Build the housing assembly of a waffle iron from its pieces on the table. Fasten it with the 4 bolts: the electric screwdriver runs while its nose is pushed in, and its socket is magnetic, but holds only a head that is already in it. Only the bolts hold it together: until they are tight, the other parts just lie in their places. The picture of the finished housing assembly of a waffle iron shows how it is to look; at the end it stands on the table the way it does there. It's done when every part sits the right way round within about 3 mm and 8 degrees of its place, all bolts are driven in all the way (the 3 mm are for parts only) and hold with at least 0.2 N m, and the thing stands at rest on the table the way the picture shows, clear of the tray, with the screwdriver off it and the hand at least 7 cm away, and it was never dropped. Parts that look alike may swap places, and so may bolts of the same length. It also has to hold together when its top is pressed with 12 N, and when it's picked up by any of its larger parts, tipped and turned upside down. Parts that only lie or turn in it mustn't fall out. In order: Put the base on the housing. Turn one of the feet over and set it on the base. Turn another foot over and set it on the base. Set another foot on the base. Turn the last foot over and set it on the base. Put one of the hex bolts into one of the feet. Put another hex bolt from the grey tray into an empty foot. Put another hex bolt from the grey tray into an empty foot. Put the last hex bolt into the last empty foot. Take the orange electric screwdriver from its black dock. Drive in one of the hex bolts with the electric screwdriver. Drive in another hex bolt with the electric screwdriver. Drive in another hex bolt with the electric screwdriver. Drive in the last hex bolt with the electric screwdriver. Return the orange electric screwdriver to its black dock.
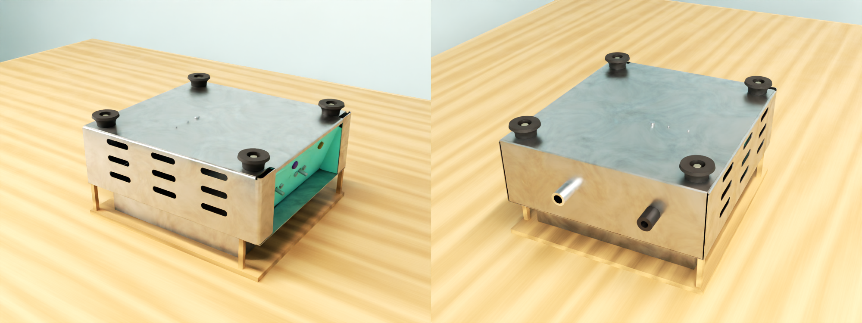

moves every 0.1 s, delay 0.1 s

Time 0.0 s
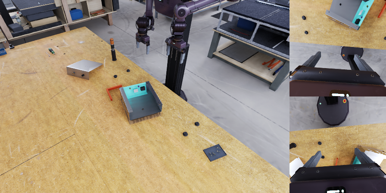C544 R496680561500600500563500422110e508656645 L548660501500600500438500578110e615561509

R500499502 L500499502
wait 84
R500500501
R498499500499500501500
R493497497497500504500
R487495492495499508500
R481493488493499512500
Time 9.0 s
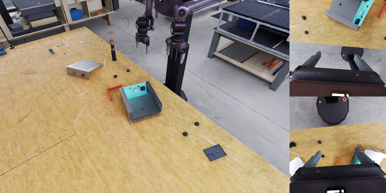C544 R494679559496600497563501422110e505656645 L548660501500600500438500578110e615561509

R477490484491499515500e474496500
R473487481488498517500
R471484479486496518500 L501499501
R471481478485494519500e457487504
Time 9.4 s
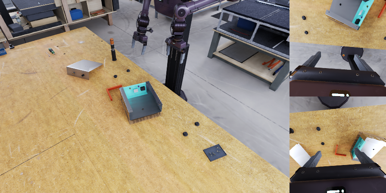C544 R483674551472594482564504424110e490653646 L548660500500600500438500578110e615561509

R473480479484493518500
R475482481484491516500
R476485486485489514500
R476489493488488511500e453467512
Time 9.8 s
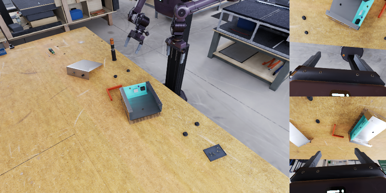C544 R470666541453577457572505431110e468643651 L548660500500600500438500578110e615562509

R476495502492489508500e454461513
R474502512496490504500e458458518
R470508523500492500500e464456522
R466511534504495497500e470455526
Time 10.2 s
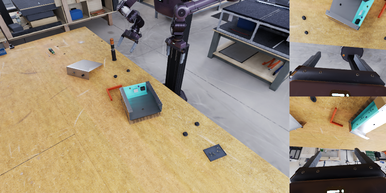C544 R459666543453566441582507443110e449624659 L548660500500600500438500578110e616562509

R463512545507499494500e476454528
R461512555509504491500e482455529
R462511562511508490500e489458530
R464508566511512489500e494462530
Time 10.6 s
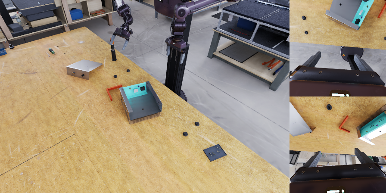C544 R442671564460577450581505442110e441604673 L548660501500600500438500578110e616562509

R469504567510515488500e498466529
R475502566510517489500e502472527
R482499562509517489500e505476524
R488498556508517490500e506481521
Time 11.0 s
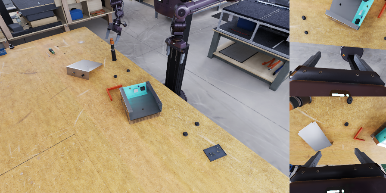C544 R429673594465589471566501425110e442590687 L547659501500600500438500578110e616562509

R493497548506516491500 Le497499499
R496497538505513493500e505489513
R499498529504510494500 Le499502500
R499497518502507496500e502493504
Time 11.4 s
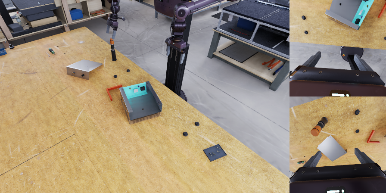C544 R426672613473595486548501412110e445586695 L547659501500600500438500578110e615561509

R501500511502504498500
hold
hold
hold
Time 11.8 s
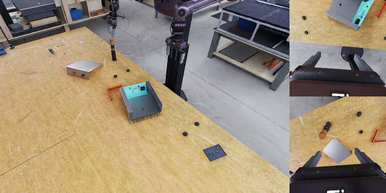C544 R426672617475596489543501410110e445585696 L547660501500600500438500578110e615561509

hold
hold
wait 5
B499497505
B498490517
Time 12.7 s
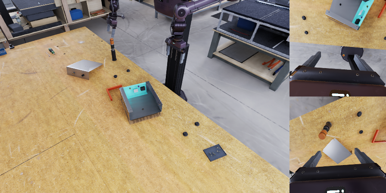C544 R426672617475596489543501410110e445585695 L547660501500600500438500578110e615561509

B497482533
R500500504 B496474548
B495467558
B494463564
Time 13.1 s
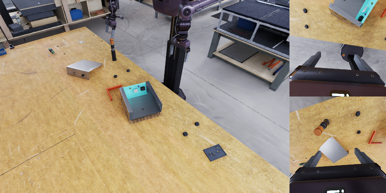C544 R424672610476596487552501414110e436585691 L556660506500600501430500572110e623561521

B494462566
B495465563
B495469556
B496475545
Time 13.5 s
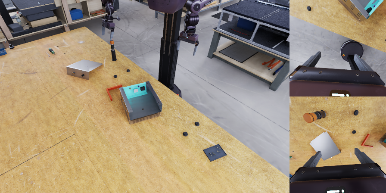C544 R421672597479596481569501428110e413585675 L573659524500600500416500555110e635561556

B497484530
B499493514
B498496509
B494491519
